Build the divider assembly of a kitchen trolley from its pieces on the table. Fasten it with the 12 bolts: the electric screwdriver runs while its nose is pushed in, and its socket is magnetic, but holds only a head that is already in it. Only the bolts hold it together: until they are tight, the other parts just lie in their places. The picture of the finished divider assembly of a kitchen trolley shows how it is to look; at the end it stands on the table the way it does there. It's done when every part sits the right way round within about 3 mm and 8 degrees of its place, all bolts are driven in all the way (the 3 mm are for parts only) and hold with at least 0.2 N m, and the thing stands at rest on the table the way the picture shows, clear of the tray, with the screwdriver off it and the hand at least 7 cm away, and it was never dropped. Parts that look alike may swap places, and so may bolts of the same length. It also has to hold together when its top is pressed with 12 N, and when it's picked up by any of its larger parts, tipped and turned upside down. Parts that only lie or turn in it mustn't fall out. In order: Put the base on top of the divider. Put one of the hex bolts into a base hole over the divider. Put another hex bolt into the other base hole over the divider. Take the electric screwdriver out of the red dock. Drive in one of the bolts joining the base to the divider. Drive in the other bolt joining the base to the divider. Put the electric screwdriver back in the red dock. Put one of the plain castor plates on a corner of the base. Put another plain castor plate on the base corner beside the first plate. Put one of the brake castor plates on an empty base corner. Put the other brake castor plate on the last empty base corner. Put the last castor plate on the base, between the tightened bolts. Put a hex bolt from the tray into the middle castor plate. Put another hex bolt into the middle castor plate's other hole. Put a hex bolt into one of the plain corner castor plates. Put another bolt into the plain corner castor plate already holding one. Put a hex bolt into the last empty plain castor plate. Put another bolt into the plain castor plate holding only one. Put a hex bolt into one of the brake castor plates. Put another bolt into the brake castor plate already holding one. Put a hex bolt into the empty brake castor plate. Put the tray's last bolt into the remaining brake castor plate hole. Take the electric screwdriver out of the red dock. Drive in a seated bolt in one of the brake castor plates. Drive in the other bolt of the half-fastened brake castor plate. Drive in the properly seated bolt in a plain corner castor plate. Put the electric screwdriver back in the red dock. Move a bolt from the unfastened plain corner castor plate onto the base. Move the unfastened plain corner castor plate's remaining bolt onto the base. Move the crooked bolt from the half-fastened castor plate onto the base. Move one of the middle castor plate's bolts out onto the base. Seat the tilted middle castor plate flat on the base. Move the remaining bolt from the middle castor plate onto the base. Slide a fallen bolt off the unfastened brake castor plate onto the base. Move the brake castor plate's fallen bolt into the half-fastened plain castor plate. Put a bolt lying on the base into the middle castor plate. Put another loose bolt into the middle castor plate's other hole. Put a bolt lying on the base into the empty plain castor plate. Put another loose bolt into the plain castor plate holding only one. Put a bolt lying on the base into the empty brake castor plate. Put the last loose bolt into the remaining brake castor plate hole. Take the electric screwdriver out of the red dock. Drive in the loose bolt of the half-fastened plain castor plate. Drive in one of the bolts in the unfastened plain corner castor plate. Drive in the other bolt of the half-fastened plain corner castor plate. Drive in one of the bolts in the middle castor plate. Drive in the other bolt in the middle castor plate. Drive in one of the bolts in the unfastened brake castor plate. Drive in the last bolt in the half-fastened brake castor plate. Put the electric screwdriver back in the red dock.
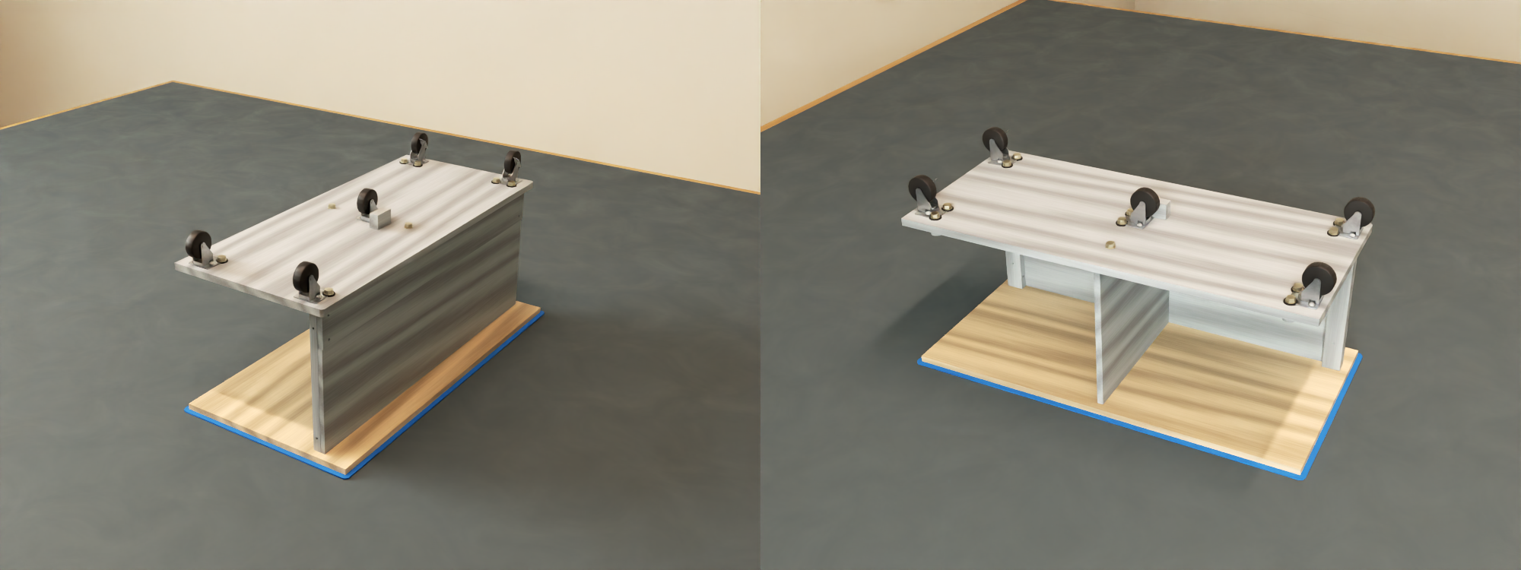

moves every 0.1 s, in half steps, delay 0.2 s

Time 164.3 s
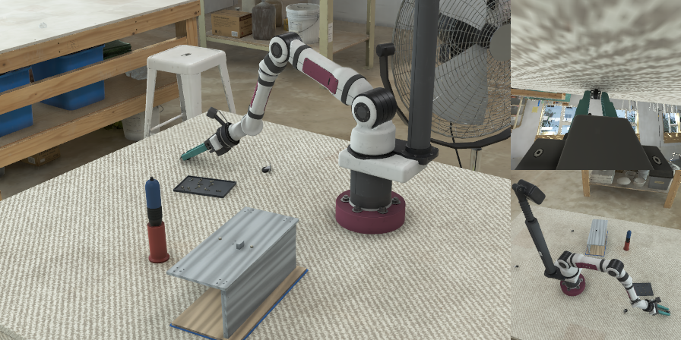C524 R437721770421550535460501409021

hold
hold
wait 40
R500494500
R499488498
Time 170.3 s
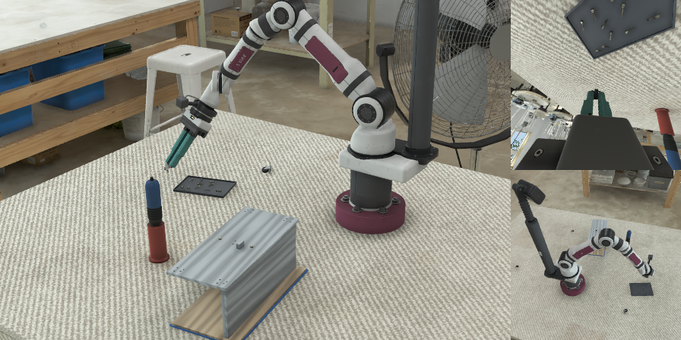C524 R434701705447581477558515420009

R519478397524456477500
R520478398524458477500
R522478402526460478500
R525478403527460480500
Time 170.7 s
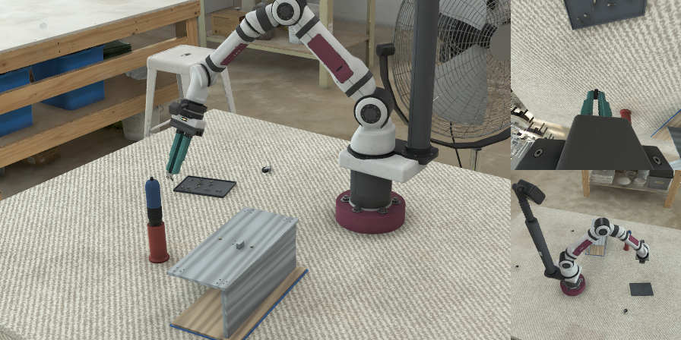C524 R438696684468592478582515445009

R528476405530462480500
R532478408532464479500
R534478411536466482500
R535476413538468485500
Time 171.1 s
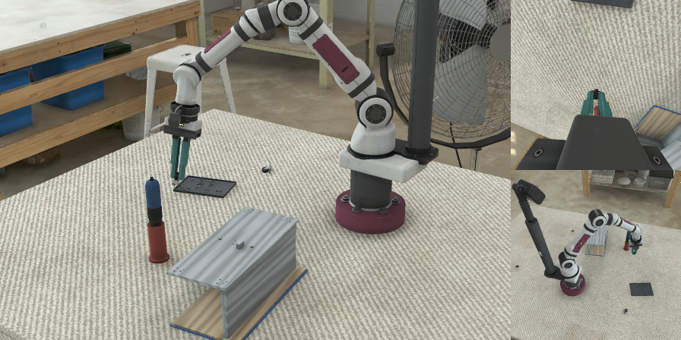C524 R444691664485599492595512473009

R535474413540470489500
R538474414542470492500
R538476414545470497500
R538476414546472499500
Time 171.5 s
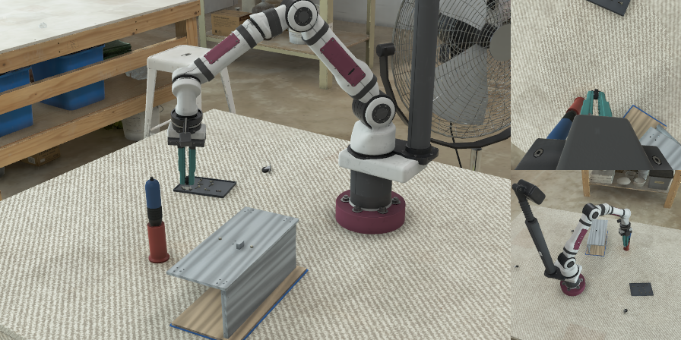C524 R451686646493598519600508498009

R539480415545474502500
R541486414545472506500
R542496416544472509500
R542504416544472509500
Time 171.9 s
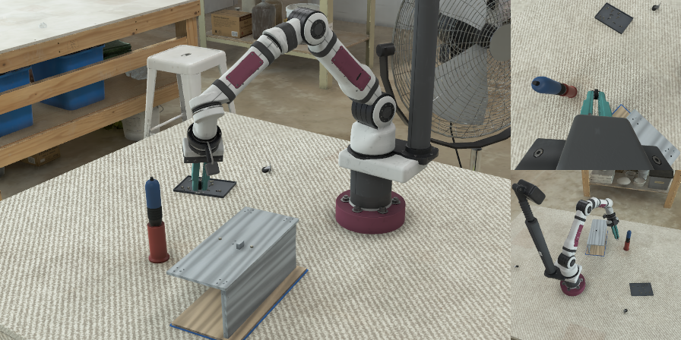C524 R460680628484586548598506521009

R543514422540472509500
R544522428536474510500
R537526444527480507500
R528526461519486505500
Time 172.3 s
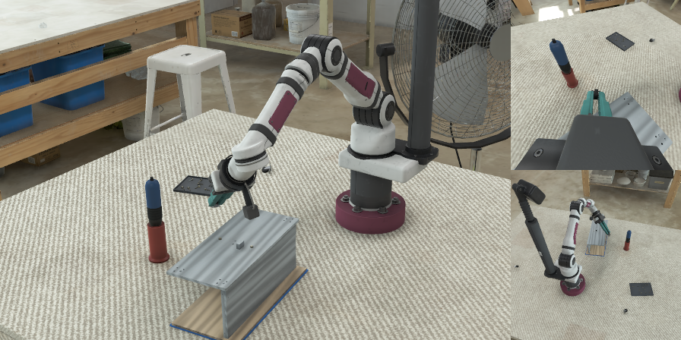C524 R469681610466566567591504542009

R516522479511490503500
R508518493
R502510499
hold
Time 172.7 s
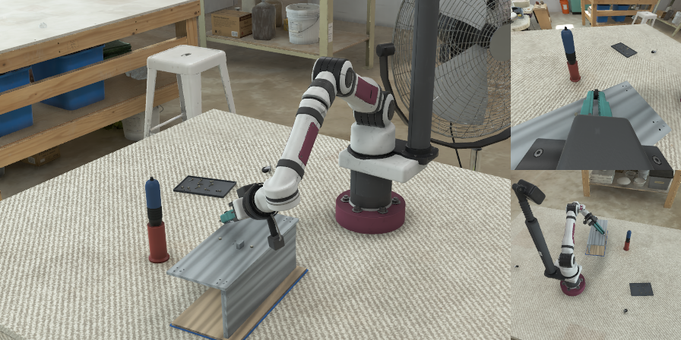C524 R475686603457555571586502551009

hold
hold
hold
hold
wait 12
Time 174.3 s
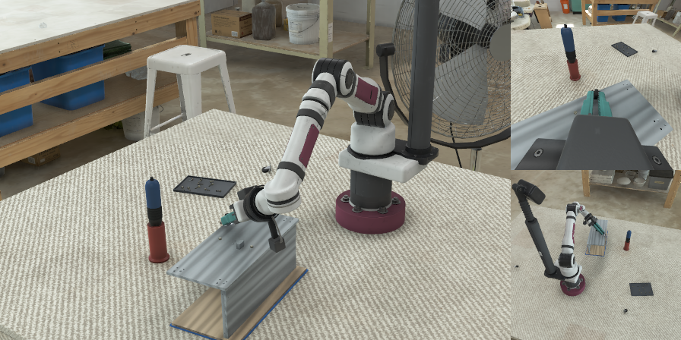C524 R475687603457556571586501551009

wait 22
R500504500502500499500
R501508502503502501500
R501512502
R500510500
R500506500
R500504500500500500514
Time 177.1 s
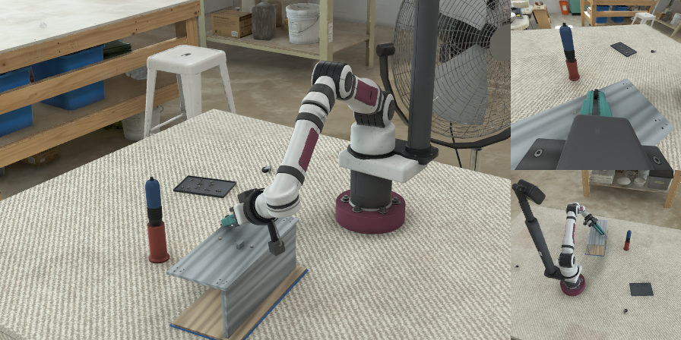C524 R475689603458555572587501550009

R500502500500500500509
hold
hold
hold
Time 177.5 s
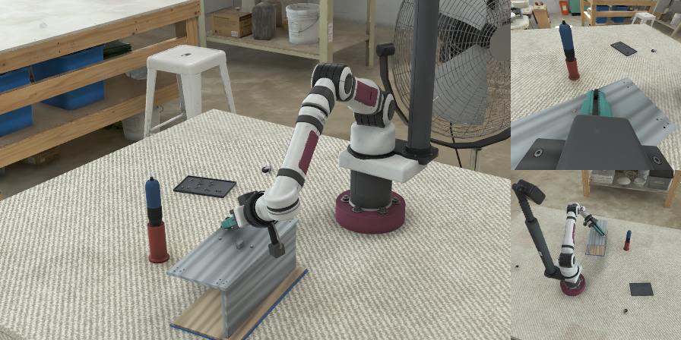C524 R475689603457555572587501550014

R501496497
R502490496
R503482494
R504478491498500497504
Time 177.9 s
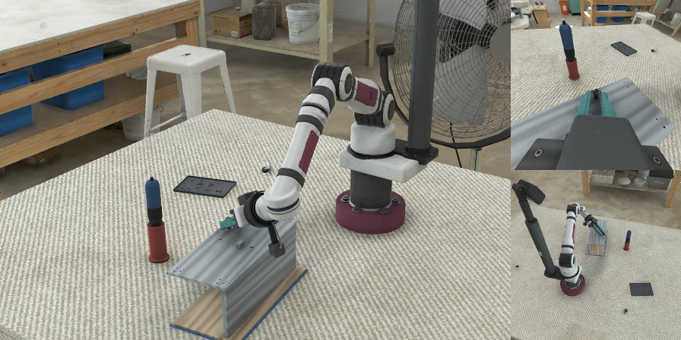C524 R475689603457555572586501550018

R503474489492500491500
R501476490485502486500
R498482492474502478500
R496488493463500473500
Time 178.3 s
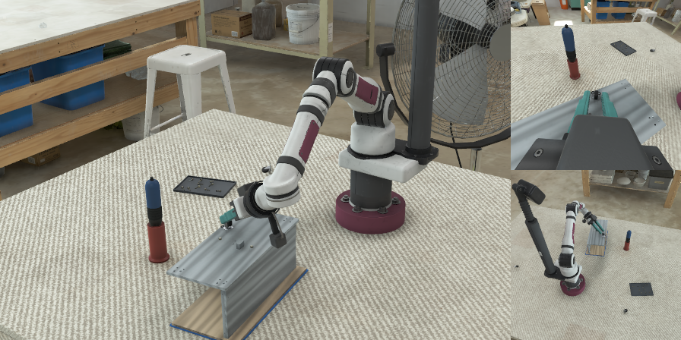C524 R476684601460560570586499550022

R493490495454500469500
R491492496447500468500
R491494501444502467500
R495494503444502470500
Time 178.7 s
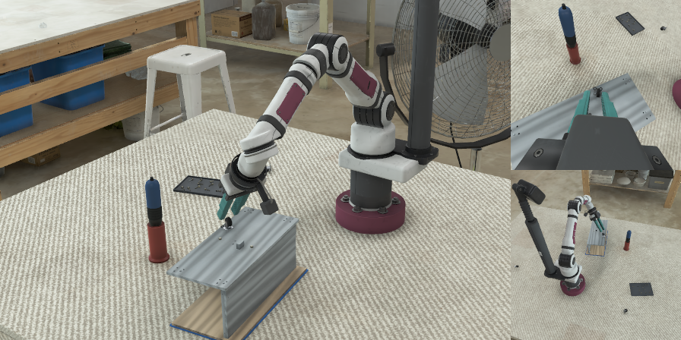C524 R474682600475583550586495551022

R501498506444502470500
R508504509446502471500
R511506507452502477500
R509504504460504484500
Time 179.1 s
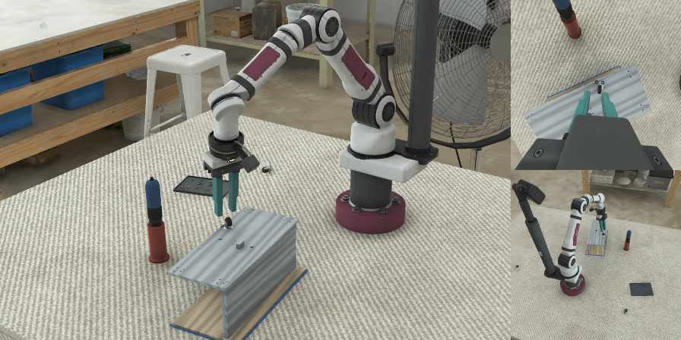C524 R474682601497599512585496552022

R506502503473504490500
R504502502484502493500
R503500501494502497500
hold
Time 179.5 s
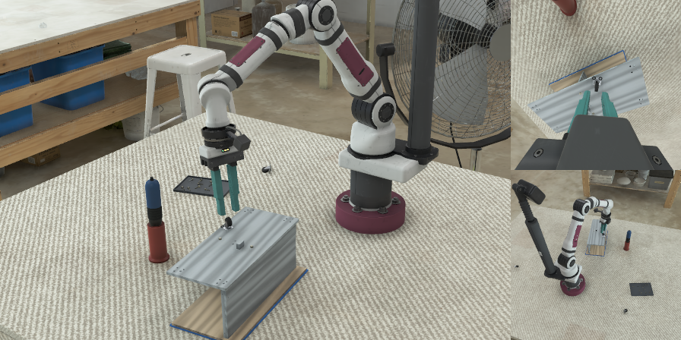C524 R476683602508599487586500551022

R500500500500500500500
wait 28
R500502500
R500506500
R502510499500500500503
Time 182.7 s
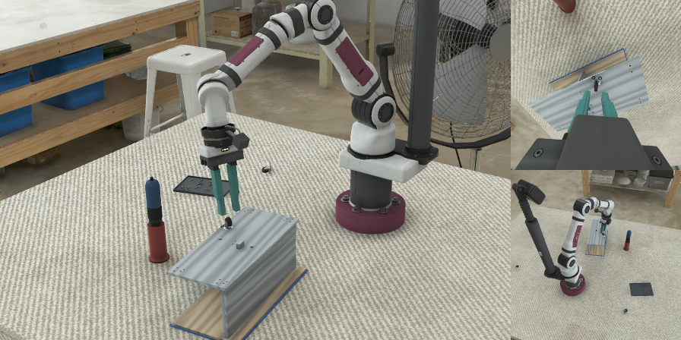C524 R476683602509599485586500550022

R502518499
R500522500500498500496
R500522500
R500520500
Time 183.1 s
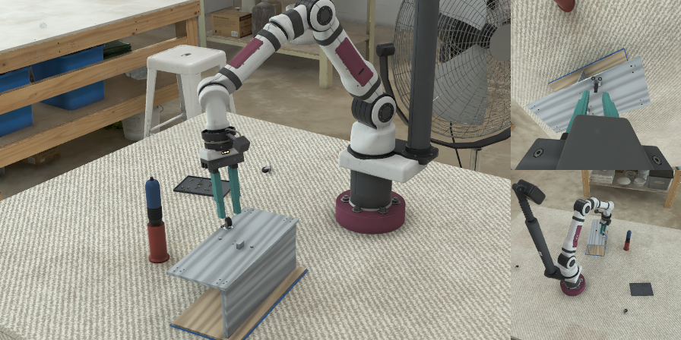C524 R476685602509599485586500550025

R500514500
R500508500
hold
hold
